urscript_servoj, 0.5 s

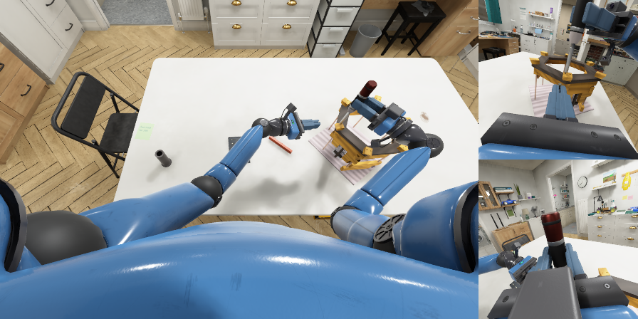R joints 48 16 97 90 -89 -67, 542 -398 337, 76 65 1, 65 -76 0, 30. L joints -35 28 59 82 -45 94, 548 -299 204, 18 -98 -13, -98 -18 0, 2. Torso joints 681. Base. Head 0 64. Camera 91 0 826, 44 0 -90, 0 -100 0
servoj([0.8388, 0.2757, 1.6906, 1.5760, -1.5487, -1.1713]) # right
rq_move(174) # right
servoj([-0.6075, 0.4960, 1.0323, 1.4288, -0.7806, 1.6445]) # left
rq_move(250) # left
set_torso([0.681])
set_base([0.000, 0.000, 0.0000])
set_head([0.0010, 1.1187])

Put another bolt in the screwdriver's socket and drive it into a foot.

servoj([0.8385, 0.2760, 1.6818, 1.5681, -1.5496, -1.1821]) # right
rq_move(255) # right
servoj([-0.6149, 0.5094, 1.0227, 1.4747, -0.7715, 1.6132]) # left
rq_move(255) # left
set_head([0.0038, 1.1187])
